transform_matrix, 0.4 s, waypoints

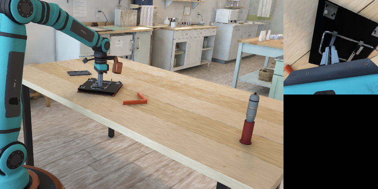R 668 113 806, 1 -1 -100, 41 91 0, 6. Base. Camera -366 -1097 1297, 72 62 -32, 67 -74 7
matrix: -0.910 0.414 0.005 0.668 0.414 0.910 -0.005 0.113 -0.007 -0.002 -1.000 0.806; gripper: 0.006
base: 0.000 0.000 0.000

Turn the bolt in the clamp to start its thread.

matrix: -0.720 0.694 -0.004 0.665 0.694 0.720 -0.002 0.111 0.002 -0.004 -1.000 0.804; gripper: 0.004
